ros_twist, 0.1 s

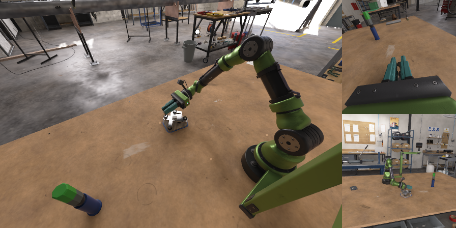R 453 187 100, 5 95 -30, 100 -5 0, 14. Camera 46 452 550, 57 -42 -70, -59 -80 0

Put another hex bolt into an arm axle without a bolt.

twist: {linear: {x: -0.001, y: -0.018, z: -0.011}, angular: {x: 0.45, y: -0.06, z: 0.00}}
gripper: {position: 0.009}
